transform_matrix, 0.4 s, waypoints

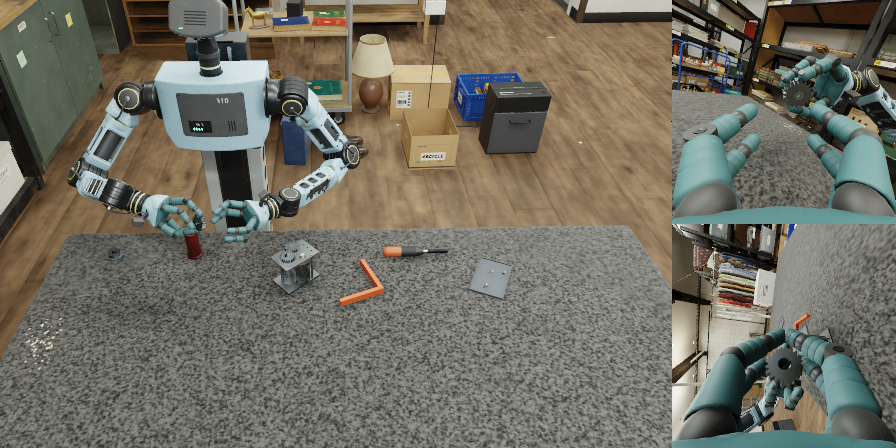R 490 -8 241, 29 92 -25, 15 -30 -94, 0, tips 19 -4 129, 19 6 130, -19 26 131, -19 -26 131. L 444 57 201, 64 -75 15, -75 -58 31, 53, tips 19 34 131, 19 -35 131, -19 -35 131, -19 35 131. Base. Camera 1596 346 1146, -77 1 -63, 2 100 0
right matrix: 0.945 0.155 0.287 0.490 -0.231 -0.304 0.924 -0.008 0.230 -0.940 -0.252 0.241; gripper: 0.000; thumb: 0.019 -0.004 0.129; index: 0.019 0.006 0.130; middle: -0.019 0.026 0.131; ring: -0.019 -0.026 0.131
left matrix: 0.151 -0.753 0.640 0.444 0.309 -0.579 -0.754 0.057 0.939 0.312 0.146 0.201; gripper: 0.053; thumb: 0.019 0.034 0.131; index: 0.019 -0.035 0.131; middle: -0.019 -0.035 0.131; ring: -0.019 0.035 0.131
base: 0.000 0.000 0.000

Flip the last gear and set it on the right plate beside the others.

right thumb: 0.019 0.017 0.116; index: 0.019 -0.026 0.107; middle: -0.019 -0.011 0.113; ring: -0.019 0.010 0.114
left matrix: -0.041 -0.678 0.734 0.423 0.411 -0.681 -0.606 0.043 0.911 0.277 0.307 0.215; gripper: 0.052; thumb: 0.019 0.035 0.131; index: 0.019 -0.034 0.131; middle: -0.019 -0.034 0.131; ring: -0.019 0.034 0.131
